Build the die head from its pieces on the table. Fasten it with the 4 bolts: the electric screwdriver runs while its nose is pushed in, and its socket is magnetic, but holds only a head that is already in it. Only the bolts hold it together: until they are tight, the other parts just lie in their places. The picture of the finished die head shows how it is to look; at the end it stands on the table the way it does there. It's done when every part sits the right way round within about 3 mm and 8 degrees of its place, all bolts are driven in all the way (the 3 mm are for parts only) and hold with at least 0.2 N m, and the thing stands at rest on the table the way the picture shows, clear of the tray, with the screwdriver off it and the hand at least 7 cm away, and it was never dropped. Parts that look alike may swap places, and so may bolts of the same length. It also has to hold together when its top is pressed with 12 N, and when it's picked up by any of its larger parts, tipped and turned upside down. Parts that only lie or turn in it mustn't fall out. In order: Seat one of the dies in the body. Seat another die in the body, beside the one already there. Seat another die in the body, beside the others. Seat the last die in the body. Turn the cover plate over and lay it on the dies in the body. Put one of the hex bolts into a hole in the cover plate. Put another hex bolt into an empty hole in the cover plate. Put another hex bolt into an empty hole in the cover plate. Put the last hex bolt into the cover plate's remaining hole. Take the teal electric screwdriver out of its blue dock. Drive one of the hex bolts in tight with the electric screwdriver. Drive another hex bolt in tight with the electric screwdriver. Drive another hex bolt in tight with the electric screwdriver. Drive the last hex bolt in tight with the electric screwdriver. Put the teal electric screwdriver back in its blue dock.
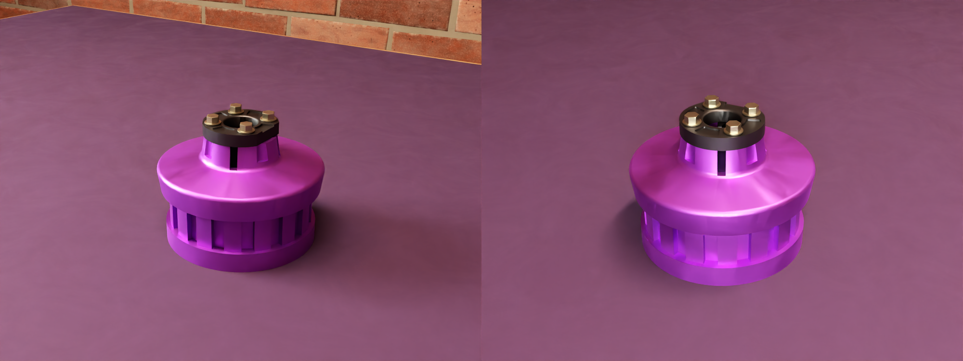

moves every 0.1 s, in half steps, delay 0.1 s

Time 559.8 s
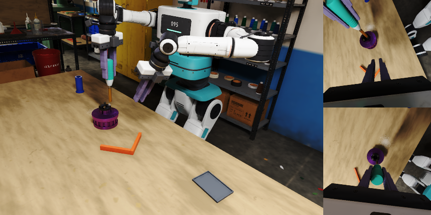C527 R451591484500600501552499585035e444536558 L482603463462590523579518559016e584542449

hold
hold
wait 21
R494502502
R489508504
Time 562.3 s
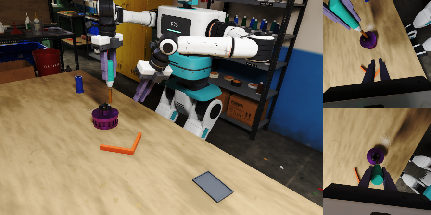C527 R451591484500600501552499585035e444536558 L482603463462590523579518559016e584542449

R491512504
R496512501
R500512500
R501512502
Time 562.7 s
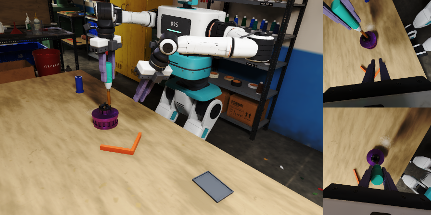C527 R450593485500600501552499585035e443537559 L482603463462590523579518559016e584542449

R500514500
R500516500
R500514500
R500514500
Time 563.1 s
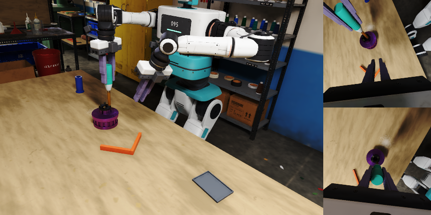C527 R450595485499600501552499585035e443538559 L483603463462590523579519559016e584542449

hold
R500514500
R498516501500500500500
hold
